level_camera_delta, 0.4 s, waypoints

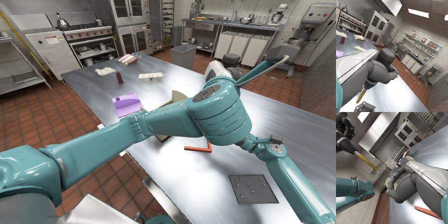R 148 340 251, -98 -9 -20, -20 -2 98, 0, tips 19 41 106, 19 53 107, 7 44 64. L 192 143 295, 86 25 45, 46 4 -89, 0, tips 15 -43 122, 21 -47 125, 5 -42 122. Base. Head 21 45. Camera 527, 0 70 71, 100 0 0

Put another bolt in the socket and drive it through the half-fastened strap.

R498529501499509509500t500503499i501497498m500500500 L512495481499511501500t512469483i496535476m500507495 B500500500 E499500
